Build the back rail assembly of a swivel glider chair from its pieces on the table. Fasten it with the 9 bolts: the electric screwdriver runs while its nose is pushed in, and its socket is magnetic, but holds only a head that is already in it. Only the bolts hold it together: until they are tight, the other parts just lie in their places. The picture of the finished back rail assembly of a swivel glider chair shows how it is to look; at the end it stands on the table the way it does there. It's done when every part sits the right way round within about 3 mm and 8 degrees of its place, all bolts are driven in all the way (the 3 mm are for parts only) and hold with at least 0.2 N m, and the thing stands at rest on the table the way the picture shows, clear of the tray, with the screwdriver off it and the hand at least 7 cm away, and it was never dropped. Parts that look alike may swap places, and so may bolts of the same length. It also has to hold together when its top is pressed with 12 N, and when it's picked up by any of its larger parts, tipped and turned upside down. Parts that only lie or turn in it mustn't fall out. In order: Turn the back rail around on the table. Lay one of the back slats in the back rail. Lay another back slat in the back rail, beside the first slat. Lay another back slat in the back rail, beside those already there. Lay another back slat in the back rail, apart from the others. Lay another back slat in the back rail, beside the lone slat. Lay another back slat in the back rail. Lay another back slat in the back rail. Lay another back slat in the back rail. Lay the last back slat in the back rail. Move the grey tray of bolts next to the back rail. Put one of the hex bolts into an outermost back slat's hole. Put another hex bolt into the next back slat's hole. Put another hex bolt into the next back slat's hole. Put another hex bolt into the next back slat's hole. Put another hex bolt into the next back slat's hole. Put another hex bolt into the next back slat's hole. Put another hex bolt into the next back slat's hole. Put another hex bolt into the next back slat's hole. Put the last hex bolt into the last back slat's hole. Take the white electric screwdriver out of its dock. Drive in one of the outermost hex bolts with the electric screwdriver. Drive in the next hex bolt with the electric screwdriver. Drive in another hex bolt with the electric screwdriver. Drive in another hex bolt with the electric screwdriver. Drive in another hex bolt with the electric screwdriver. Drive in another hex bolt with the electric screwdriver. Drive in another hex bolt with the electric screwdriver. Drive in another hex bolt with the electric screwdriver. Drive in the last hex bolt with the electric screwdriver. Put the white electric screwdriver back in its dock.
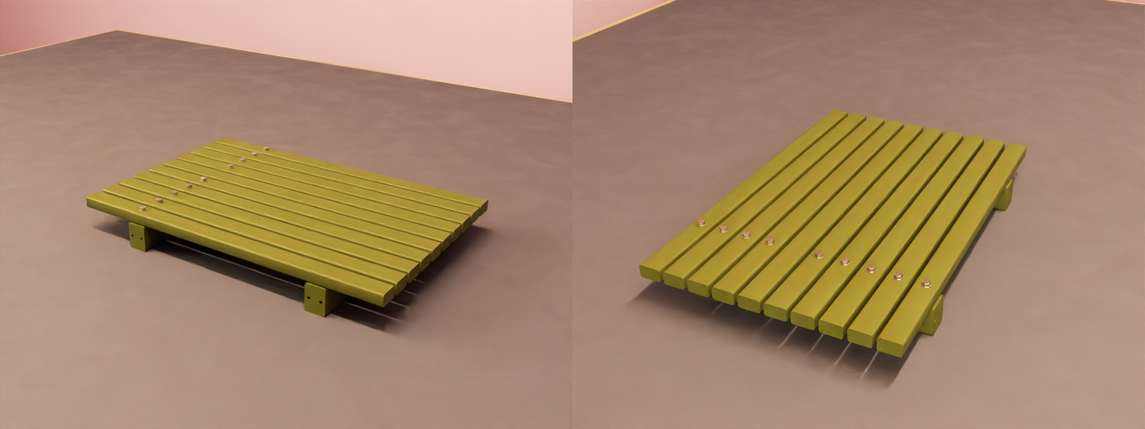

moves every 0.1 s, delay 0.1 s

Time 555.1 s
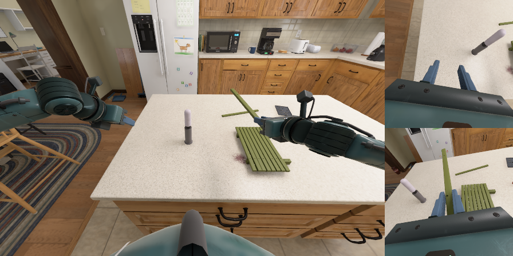C539 R563566347488542590599499513017e630546253 L439570342506577563599504485046e371535265 E500539

B500486500
B500488500
B500490500
B500492500
B500494500
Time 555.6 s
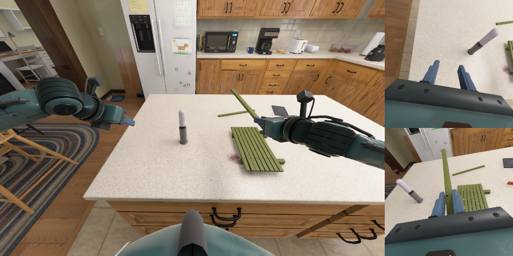C539 R563566347488542590599499513017e631546253 L439570342506577563599504485046e372535265 E500539

B500496500
hold
hold
B500499500
B500497500
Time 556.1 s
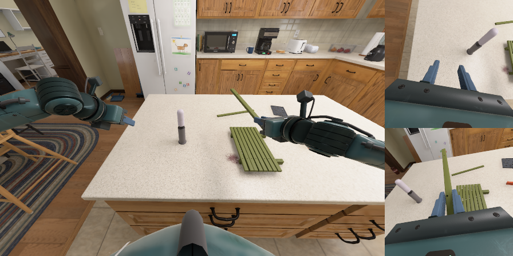C539 R563566347488542590599499513017e631546253 L439570342506577563599504485046e372535265 E500539

B500496500
B500496500
B499495500
B499494500
B500493500
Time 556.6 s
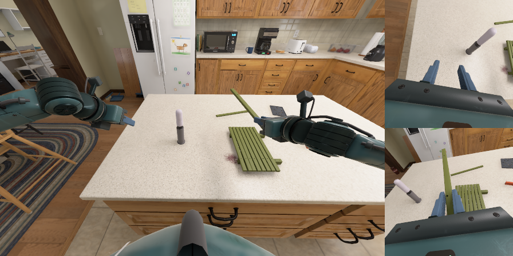C539 R563566347488542590599499513017e631546253 L439570342506578563599504485046e372535265 E500539

B500492500
B500492500
B500491500
B500490500
B500490500
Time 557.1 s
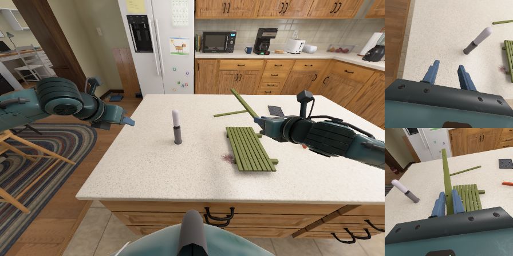C539 R563566347488542590599499513017e631546253 L439570342506577563599504485046e372535265 E500539

B500490500
B500490500
B500489500
B500489500
B500489500
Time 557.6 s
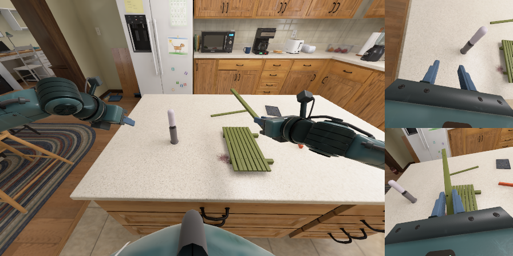C539 R563566347488542590599499513017e631546253 L439570342506577563599504485046e372535265 E500539

B500489500
B500489500
B500490500
B500491500
B500491500
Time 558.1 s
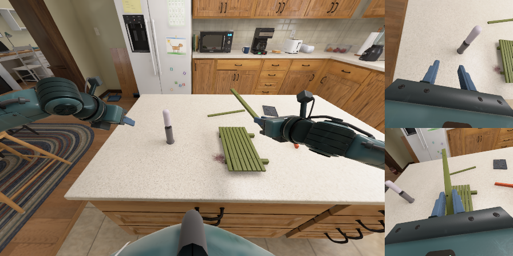C539 R563566347488542590599499513017e631546253 L439570342506577563599504485046e372535265 E500539

B500492500
B500492500
B500493500
B500494500
B500495500
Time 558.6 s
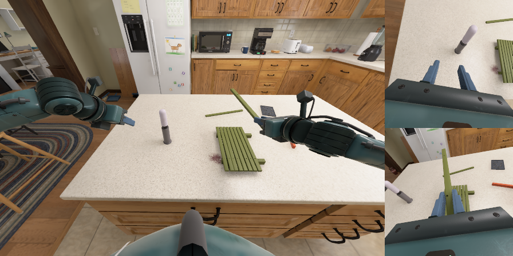C539 R563566347488542590599499513017e631546253 L439570342506577563599504485046e372535265 E500539

B500496500
B500497500
hold
B500499500
hold
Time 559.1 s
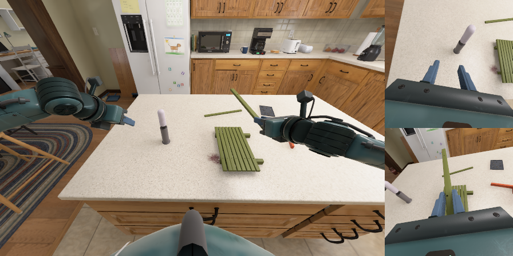C539 R563566347488542590599499513017e631546253 L439570342506577563599504485046e372535265 E500539

hold
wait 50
B498497500
B493490499
B488482498
B485478498
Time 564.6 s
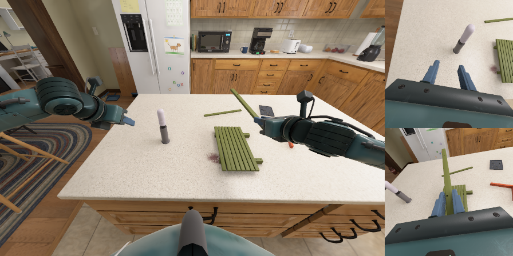C539 R563566347488542590599499513017e632546253 L439570342507578563599504485046e373535265 E500539

B486479498
B491486498
B497494499
B500497500
B501495500
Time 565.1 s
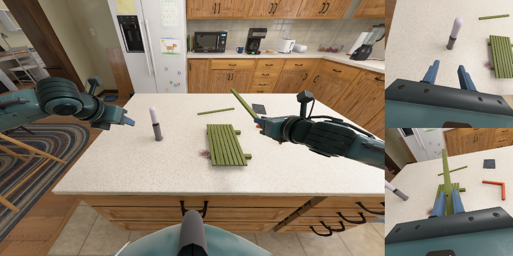C539 R563566347488542590599499513017e631546253 L438570342506577563599504485046e372535265 E500539

B500491500
B500486500
B500482500
B501478500
B501475500
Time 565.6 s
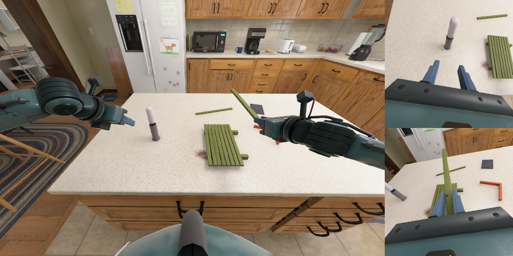C539 R563566347488542590599499513017e631546253 L439570342506577563599504485046e372535265 E500539

B500472499
B500469499
B500467500
B501466500
B501464499
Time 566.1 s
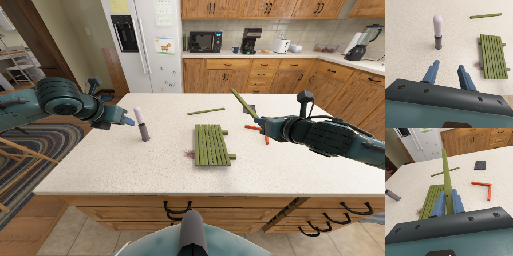C539 R563566347488542590599499513017e631546253 L439570342506577563599504485046e372535265 E500539

B501462499
B501461500
B501461500
B501461499
B500462499
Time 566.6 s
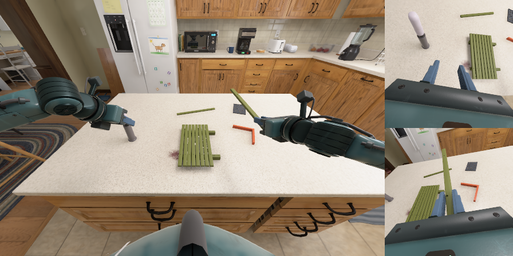C539 R563566347488542590599499513017e631546253 L439570342506577563599504485046e372535265 E500539

B500463499
B501463500
B501465500
B501467500
B500470499
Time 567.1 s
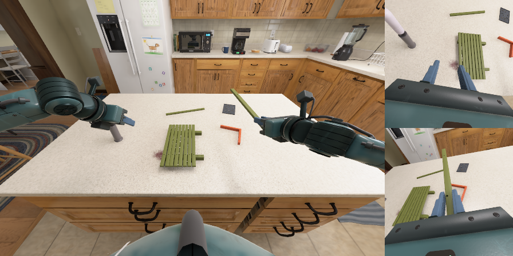C539 R563566347488542590599499513017e631546253 L439570342506578563599504485046e372535265 E500539

B500472499
B500475500
B501478500
B501482500
B501486500
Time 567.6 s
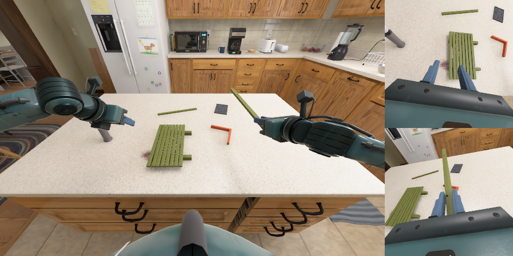C539 R563566347488542590599499513017e631546253 L439570342506577563599504485046e372535265 E500539

B500489500
B500493499
hold
hold
hold
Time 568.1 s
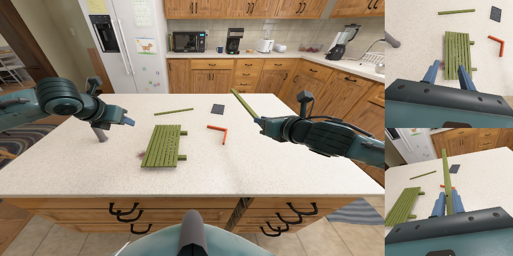C539 R563566347488542590599499513017e631546253 L439570342506577563599504485046e372535265 E500539

hold
hold
hold
hold
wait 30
R500499500499500501500 L501500500501501500500
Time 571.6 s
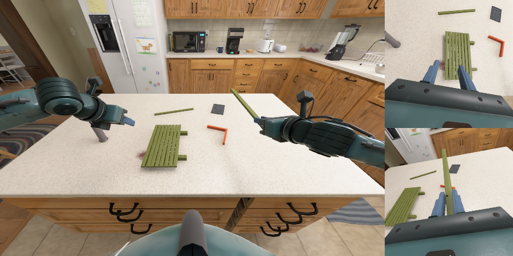C539 R563566347488542590599499513017e631546253 L439570342506577563599504485046e372535265 E500539

R498498500497500502500 L502500501502502500500
R496495501494500504500 L505500502505504500500
R494492501489500508500 L509500503509507501500
R493489501485500511500 L512500503512510501500
R491488502482499513500 L516500504514512501500
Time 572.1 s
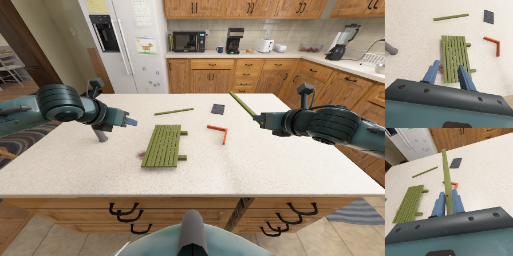C539 R561564347484552584599510513017e631545255 L441570343511571569597507477046e372536264 E500539

R489486501480499514500 L518500504516514501500
R488486500479499515500 L519499504517514500500
R487485499480499515500 L519499504517514500500
R487485499480500515500 L519499504516514501500
R487485499479500515500 L519500504516514501500
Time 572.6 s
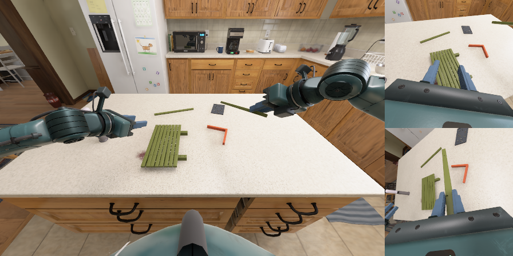C539 R555558347466573559592539505017e627542265 L451570346530548582589518457046e370540261 E500539

R486484498479499515500 L519499504517514501500
R486483498479499515500 L519499502517514501500
R487483498480499515500 L520499501517514500500
R488483499479500515500 L519499502516514500500
R489483500479500515500 L519499502516514501500
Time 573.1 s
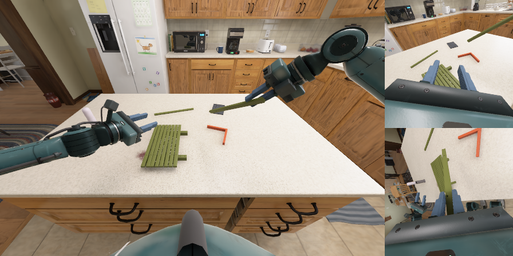C539 R547550345444578528578561486017e621541276 L461570348551523583575535444046e371546261 E500539

R489481500479499515500e487496517 L519499501517514501500
R489481500480499515500 L519500501517514501500
R489480500480500514500 L519500501517514501500
R488479500479500515500 L519499500517514501500
R489481500480500514500 L517501500516514501500
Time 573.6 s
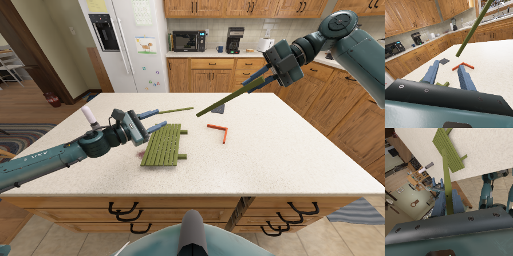C539 R540537344424564498560570460017e613538285 L471568350571501570559555440046e374559263 E500539

R490483501482499513500 L515501500514512501500
R492485501485499511500 L512501500511509500500
R494490500490500507500 L509500499508506500500
R496494500494500504500 L505500499505504500500e510510499
R498497500497500502500
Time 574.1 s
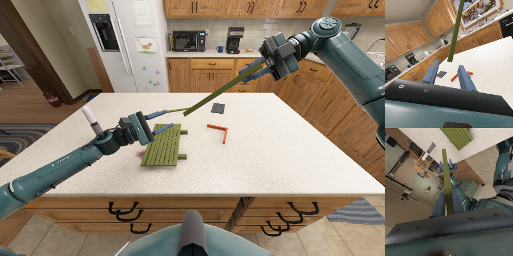C539 R536529343413546482547566442017e607539291 L478568350582488556547568444046e382576264 E500539

hold
L500501500500500500500
hold
hold
hold
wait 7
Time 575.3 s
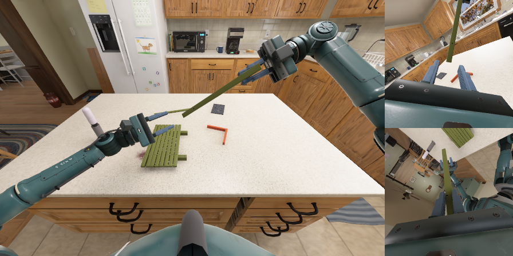C539 R535531343413545482546566440017e607540291 L478570350583488555547568444046e384578263 E500539

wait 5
L501500500500500500497
L505500502
L510499506500500500494
L517499510
L525499514
L526499514
